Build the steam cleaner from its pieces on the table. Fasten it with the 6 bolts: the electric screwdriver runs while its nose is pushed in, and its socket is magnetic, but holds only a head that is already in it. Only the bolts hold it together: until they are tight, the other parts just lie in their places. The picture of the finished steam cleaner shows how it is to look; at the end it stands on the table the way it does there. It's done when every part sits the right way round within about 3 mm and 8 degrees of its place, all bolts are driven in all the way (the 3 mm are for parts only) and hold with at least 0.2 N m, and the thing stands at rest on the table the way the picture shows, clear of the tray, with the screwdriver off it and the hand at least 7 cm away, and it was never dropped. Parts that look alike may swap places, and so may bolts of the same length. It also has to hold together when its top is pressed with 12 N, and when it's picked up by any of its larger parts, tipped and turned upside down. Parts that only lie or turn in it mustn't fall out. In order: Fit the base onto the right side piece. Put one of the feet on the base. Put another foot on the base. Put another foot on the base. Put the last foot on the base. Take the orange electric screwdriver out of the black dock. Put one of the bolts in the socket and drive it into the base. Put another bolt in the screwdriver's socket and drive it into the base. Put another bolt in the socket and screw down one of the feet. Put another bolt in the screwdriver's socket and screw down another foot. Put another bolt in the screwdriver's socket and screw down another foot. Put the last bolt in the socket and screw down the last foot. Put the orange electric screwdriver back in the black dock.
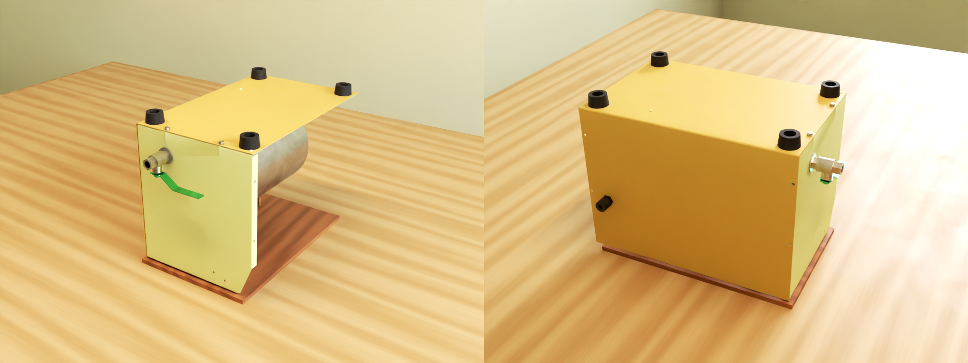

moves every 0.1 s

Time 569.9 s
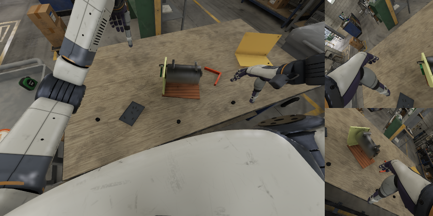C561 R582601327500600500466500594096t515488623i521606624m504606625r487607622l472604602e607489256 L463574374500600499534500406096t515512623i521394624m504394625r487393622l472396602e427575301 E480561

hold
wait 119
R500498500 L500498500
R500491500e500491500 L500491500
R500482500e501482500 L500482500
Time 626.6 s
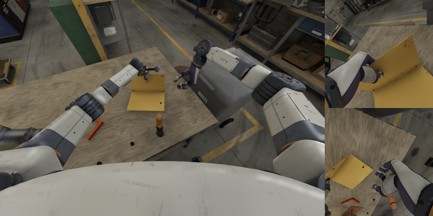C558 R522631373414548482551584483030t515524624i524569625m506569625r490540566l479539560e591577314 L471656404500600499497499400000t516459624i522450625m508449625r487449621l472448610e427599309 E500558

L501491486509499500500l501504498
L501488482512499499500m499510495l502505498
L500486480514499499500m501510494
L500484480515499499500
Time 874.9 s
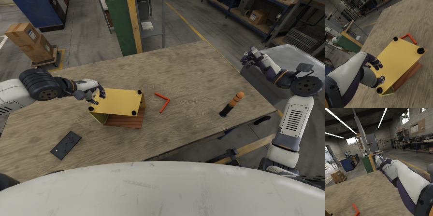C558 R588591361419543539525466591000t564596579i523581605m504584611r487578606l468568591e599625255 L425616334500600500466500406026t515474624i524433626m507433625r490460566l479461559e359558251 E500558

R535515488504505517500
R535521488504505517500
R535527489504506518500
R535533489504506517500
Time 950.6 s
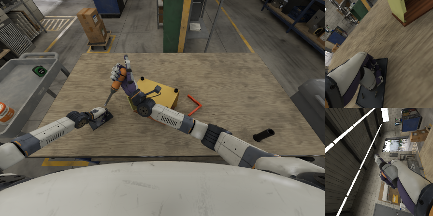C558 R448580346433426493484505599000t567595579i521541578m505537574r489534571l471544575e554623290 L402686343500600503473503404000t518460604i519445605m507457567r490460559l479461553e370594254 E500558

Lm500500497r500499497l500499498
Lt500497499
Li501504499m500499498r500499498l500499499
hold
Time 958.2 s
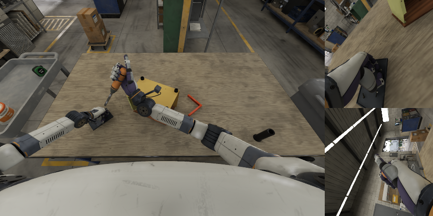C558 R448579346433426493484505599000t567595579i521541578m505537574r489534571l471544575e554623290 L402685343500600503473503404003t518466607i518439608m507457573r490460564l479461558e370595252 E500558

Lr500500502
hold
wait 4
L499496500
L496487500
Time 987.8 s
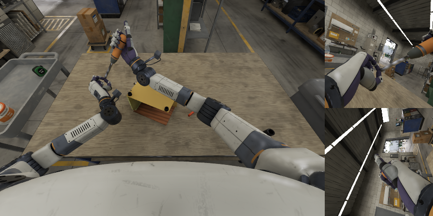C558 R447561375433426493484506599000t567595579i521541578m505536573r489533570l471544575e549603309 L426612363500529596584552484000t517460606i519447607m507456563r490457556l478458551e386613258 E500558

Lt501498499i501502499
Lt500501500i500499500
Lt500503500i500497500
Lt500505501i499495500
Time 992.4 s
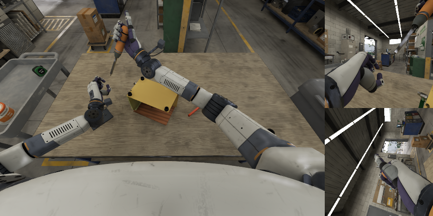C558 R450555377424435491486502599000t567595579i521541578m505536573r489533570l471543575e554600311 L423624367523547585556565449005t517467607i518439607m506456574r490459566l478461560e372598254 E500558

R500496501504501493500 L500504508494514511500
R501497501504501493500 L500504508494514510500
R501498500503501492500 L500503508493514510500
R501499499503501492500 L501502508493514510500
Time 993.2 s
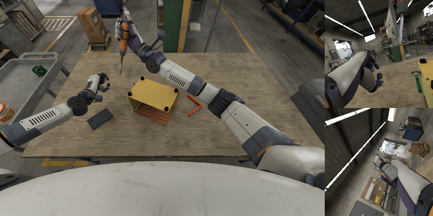C558 R450555378413452488489495599000t567595579i521541578m505536573r489533570l471543575e559596313 L424627373535569564512564424005t517467607i518439607m506456574r490459566l478461560e367585258 E500558

R500503500503501492500 L500500508493514510500
R500504499504501493500 L501499508494514510500
R500505499504501493500 L502498508494514510500
R500506500503501493500 L502497508494514510500
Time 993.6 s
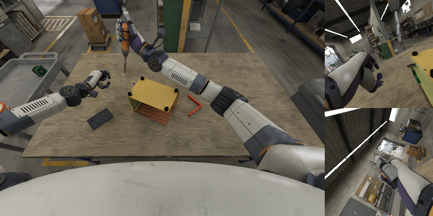C558 R449558378409461487489491599000t567595579i521541578m505536573r489533570l471543575e561594314 L424627375535579550488557419005t517467607i518439607m506456574r490459566l478461560e366578264 E500558

R500507500503501492500 L502496508494514510500
R500508500503501492500 L502496508494514511500
R500509500504500492500 L501494508494513511500
R500510500503500493500 L501494508493513510500e507471524
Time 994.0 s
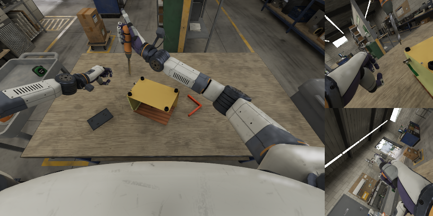C558 R449561378405470487490489599000t567595579i521541578m505536573r489533570l471543575e563593315 L425627378532587538467548419005t517467607i518439607m506456574r490459566l478461560e367564274 E500558

R501509501503501493500e505496502 L501494509493514510500
R500510500503501493500 L502496508493514511500e510486521
R499508500503501494500e503495501 L502493509494514511500
R499512499502501495500 L503494508493513511500
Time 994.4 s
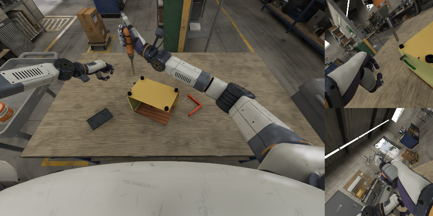C558 R449565378403480487489485598000t567595579i521541578m505536573r489533570l471543575e565591316 L425624381524594523444533424005t517467607i518439607m506456574r490459566l478461560e370556283 E500558

R500511499502500496500r500502494 L503492509494513510500
R501514499502500496500 L503492508494514511500
R501511501 L502491508494514511500
R500512500 L502490508494513510500
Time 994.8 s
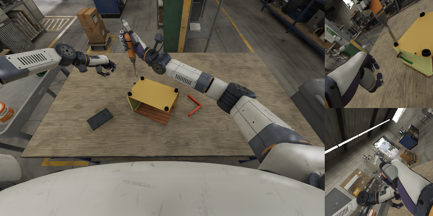C558 R449570378402484487489484598000t567595579i521541578m505536573r489533570l471543575e566591315 L425622384515598512429519433005t517467607i518439607m506456574r490459566l478461560e376552291 E500558

R499511500 L502491507494512509500
R499510500 L502493506495510508500
R500508500 L502494505496509506500
R500506500 L502495504497507505500
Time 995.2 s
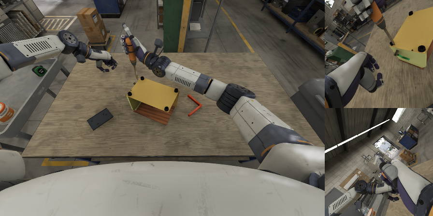C558 R449575378402484487489483598000t567595579i521541577m505536573r489533570l471543575e566592315 L426618386503600503417504445005t517467607i518439607m506456574r490459566l478461560e382550298 E500558

R500505499 L501496503497505504500
R500503499 L501497502498503503500
hold
hold
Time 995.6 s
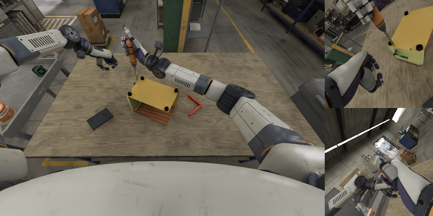C558 R449577378402484487489484598000t567595579i521541577m505536573r489533570l471543575e566592315 L426617387499600500414499449005t517467607i518439607m506456574r490459566l478461560e385549301 E500558

hold
hold
hold
hold
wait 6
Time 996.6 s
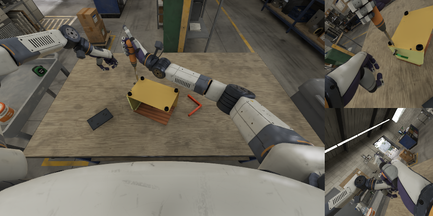C558 R449577378402484487489484598000t567595579i521541577m505536573r489533570l471543575e566592315 L426617387499600500414499449005t517467607i518439607m506456574r490459566l478461560e385549301 E500558

hold
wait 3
R500501500
R500502499
R500503499
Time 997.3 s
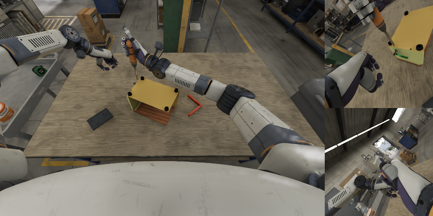C558 R449578378402484487489484598000t567595579i521541577m505536573r489533570l471543575e566592315 L426617387499600500414499449005t517467607i518439607m506456574r490459566l478461560e385549301 E500558

R500502499
R500501500
R500501500
hold
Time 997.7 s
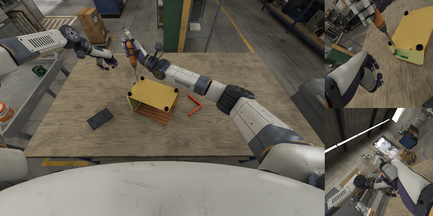C558 R449579378402484487489484598000t567595579i521541577m505536573r489533570l471543575e566592315 L426617387499600500414499449005t517467607i518439607m506456574r490459566l478461560e385549301 E500558

hold
R500500499
R500501500
R500501500
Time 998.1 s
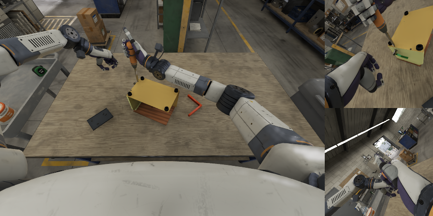C558 R449579378402484487489484598000t567595579i521541577m505536573r489533570l471543575e565592315 L426617387499600500414499449005t517467607i518439607m506456574r490459566l478461560e385549301 E500558

R500501500
hold
R500501500
R500499500
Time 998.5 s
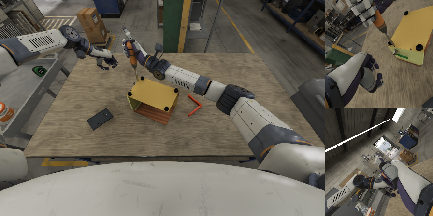C558 R449579378402485486489483598000t567595579i521541577m505536573r489533570l471543575e565592315 L426617387499600500414499449005t517467607i518439607m506456574r490459566l478461560e385549301 E500558

hold
hold
Ri501500495
hold
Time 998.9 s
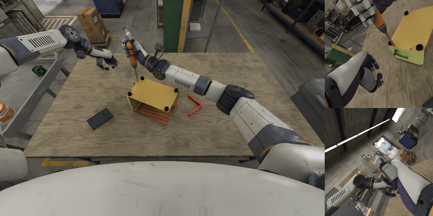C558 R449579378402484487489484598000t567595579i522541577m505536573r489533570l471543575e565592315 L426617387499600500414499449005t517467607i518439607m506456574r490459566l478461560e385549301 E500558

hold
hold
hold
hold
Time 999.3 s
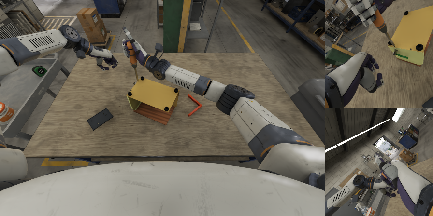C558 R449579378402484487489484598000t567595579i522541577m505536573r489533569l471543575e565592315 L426617387499600500414499449005t517467607i518439607m506456574r490459566l478461560e385549301 E500558

hold
hold
hold
hold
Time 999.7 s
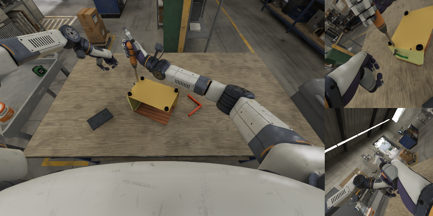C558 R449579378402484487489483598000t567595579i522541577m505536573r489533569l471543575e565592315 L426617387499600500414499449005t517467607i518439607m506456574r490459566l478461560e385549301 E500558

hold
hold
hold
hold
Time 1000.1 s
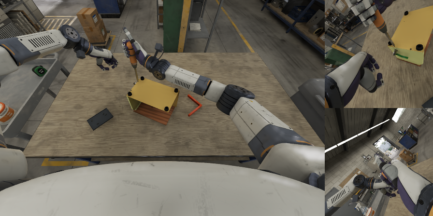C558 R449579378402484487489484598000t567595579i522541577m505536573r489533569l471543575e565592315 L426617387499600500414499449005t517467607i518439607m506456574r490459566l478461560e385549301 E500558

R500500500
Rm500502493
R500500499
R500500498
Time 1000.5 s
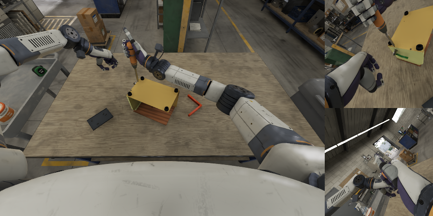C558 R449579378402484487489483598000t567595579i522541577m505536572r489533569l471543575e565592315 L426617387499600500414499449005t517467607i518439607m506456574r490459566l478461560e385549301 E500558

R500501497
hold
R499500499
R499500500
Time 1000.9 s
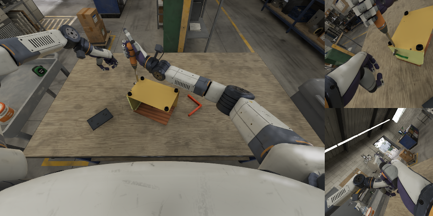C558 R449580377402485486489483598000t567595579i522541577m505536572r489533569l471543575e565593315 L426617387499600500414499449005t517467607i518439607m506456574r490459566l478461560e385549301 E500558

R500500501
R502500501
R503500502
hold
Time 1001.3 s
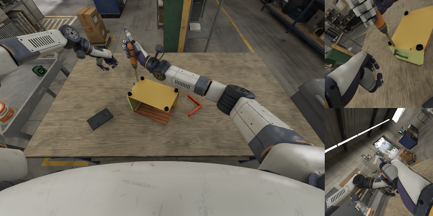C558 R449580378402484486489483598000t567595579i522541577m505536572r489533569l471543575e566592315 L426617387499600500414499449005t517467607i518439607m506456574r490459566l478461560e385549301 E500558

R501500499
R500500498
R499501499
R498501500i500500495
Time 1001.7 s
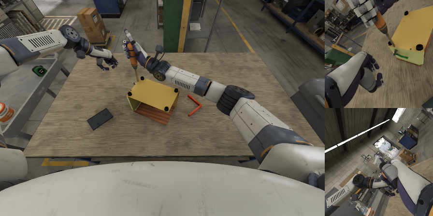C558 R449580378402484486489483598000t567595579i522541577m505536572r489533569l471543575e566593315 L426617387499600500414499449005t517467607i518439607m506456574r490459566l478461560e385549301 E500558

R497500501
R497499501
R498500500
R499500498
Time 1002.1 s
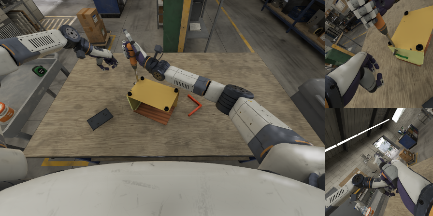C558 R448581378402485487489484598000t567595579i522541577m505536572r489533569l471543575e565592315 L426617387499600500414499449005t517467607i518439607m506456574r490459566l478461560e385549301 E500558

R501500498
R503500499
R503501500
R503501500
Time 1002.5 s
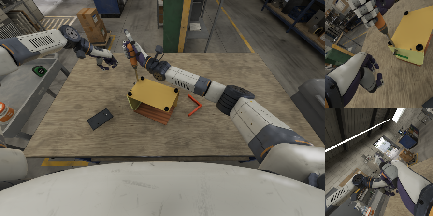C558 R449581378402484486489483598000t567595579i522540577m505536572r489533569l471543575e566593315 L426617387499600500414499449005t517467607i518439607m506456574r490459566l478461560e385549301 E500558

R501501500
R499500500
hold
hold
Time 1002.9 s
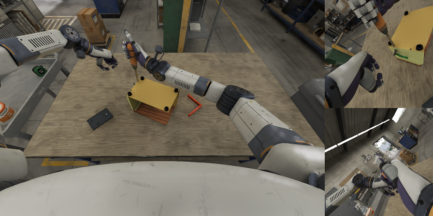C558 R449581378402485486489483598000t567595579i522540577m505536572r489533569l471543575e565593315 L426617387499600500414499449005t517467607i518439607m506456574r490459566l478461560e385549301 E500558

hold
hold
Re498508496
hold
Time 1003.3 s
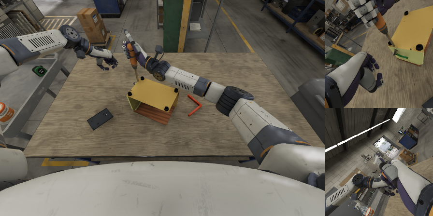C558 R449581378402485486489483598000t567595579i522540577m505536572r489533569l471543575e565593314 L426617387499600500414499449005t517467607i518439607m506456574r490459566l478461560e385549301 E500558

R500502500
R500503500
R500504500
R500504501
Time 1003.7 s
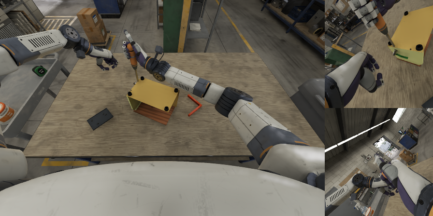C558 R449581378402485486489483598000t567594579i522540577m505536572r489533569l471543575e565595314 L426617387499600500414499449005t517467607i518439607m506456574r490459566l478461560e385549302 E500558

R500504501
R500504501
R500505501
hold
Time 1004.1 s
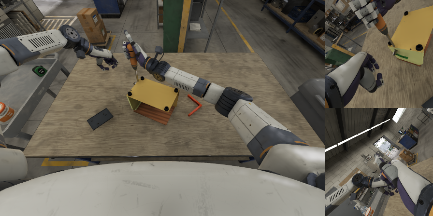C558 R449582378402485486489483598000t567594579i522540577m505536572r489533569l471543575e565595314 L426617387499600500414499449005t517467607i518439607m506456574r490459566l478461560e385549302 E500558

hold
R500505501499500501500
hold
hold
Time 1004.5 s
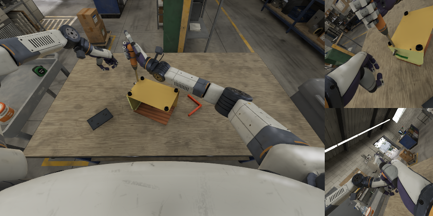C558 R449582378402485486489483598000t567594579i522540577m505536572r489533569l471543575e564595314 L426617387499600500414499449005t517467607i518439607m506456574r490459566l478461560e385549302 E500558

R500505501
hold
R500506501
hold
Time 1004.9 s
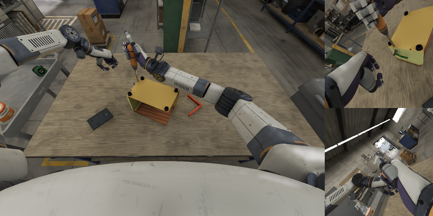C558 R449582378402485486489483598000t567594579i522540577m505536572r489533569l471543575e565595314 L426617387499600500414499449005t517467607i518439607m506456574r490459566l478461560e385549302 E500558

hold
hold
hold
hold
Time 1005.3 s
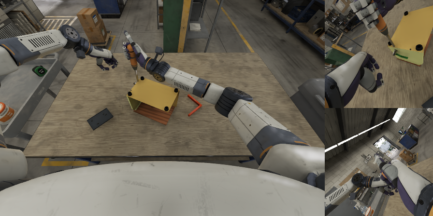C558 R449582378402485486489483598000t567594579i522540577m505536572r489533569l471543575e565595314 L426617387499600500414499449005t517467607i518439607m506456574r490459566l478461560e385549302 E500558

R500505501
R500506501
hold
hold
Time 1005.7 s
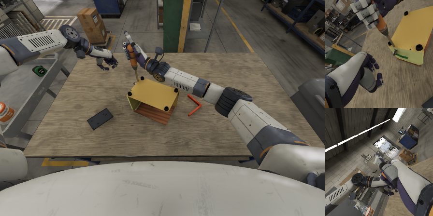C558 R449582378402485486489483598000t567594579i522540577m505536572r489533569l471543575e564595314 L426617387499600500414499449005t517467607i518439607m506456574r490459566l478461560e385549302 E500558

hold
hold
hold
hold
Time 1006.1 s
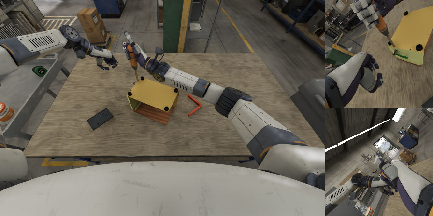C558 R449582378402485486489483598000t567594579i522540577m505536572r489533569l471543575e564595314 L426617387499600500414499449005t517467607i518439607m506456574r490459566l478461560e385549302 E500558

hold
R500506501
hold
hold
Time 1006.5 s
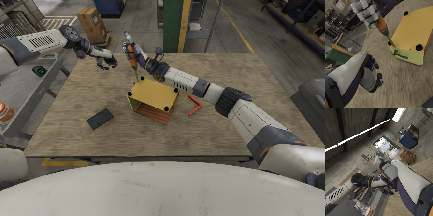C558 R449583378402485486489483598000t567594579i522540577m505536572r489533569l471543575e564595314 L426617387499600500414499449005t517467607i518439607m506456574r490459566l478461560e385549302 E500558

hold
hold
hold
hold
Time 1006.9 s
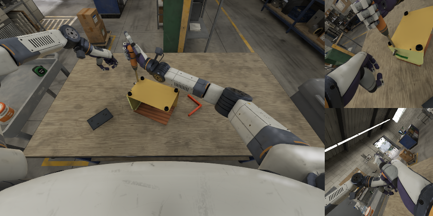C558 R449583378402485486489483598000t567594579i522540577m505536572r489533569l471543575e564595314 L426617387499600500414499449005t517467607i518439607m506456574r490459566l478461560e385549302 E500558

hold
hold
R500506501
hold
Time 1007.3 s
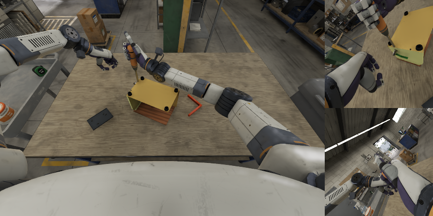C558 R449583378402485486489483598000t567594579i522540577m505536572r489533569l471543575e564595314 L426617387499600500414499449005t517467607i518439607m506456574r490459566l478461560e385549302 E500558

hold
hold
hold
hold
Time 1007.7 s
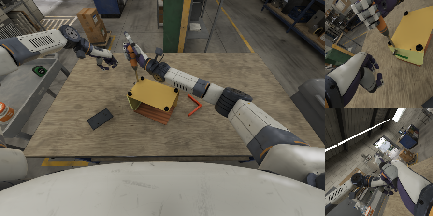C558 R449583378402485486489483598000t567594579i522540577m505536572r489533569l471543575e564595314 L426617387499600500414499449005t517467607i518439607m506456574r490459566l478461560e385549302 E500558

hold
hold
Ri500500495m500502493r499502494
R501505501498501501500
